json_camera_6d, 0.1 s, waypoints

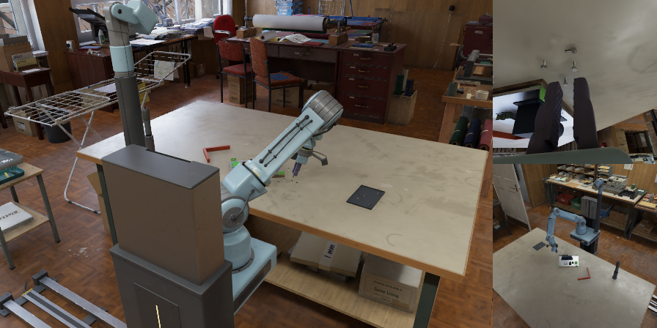R 198 33 1584, -27 85 45, 2 47 -88, 13. Base. Camera 1543, -2 -90 -44
{"arm": {"position": [0.198, 0.033, 1.584], "rotation": [0.961, 0.234, 0.145, 0.019, 0.469, -0.883], "gripper": 0.013}, "base": [0.000, 0.000, 0.000]}

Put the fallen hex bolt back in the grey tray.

{"arm": {"position": [0.197, 0.033, 1.584], "rotation": [0.967, 0.246, 0.064, -0.061, 0.469, -0.881], "gripper": 0.013}, "base": [0.000, 0.000, 0.000]}
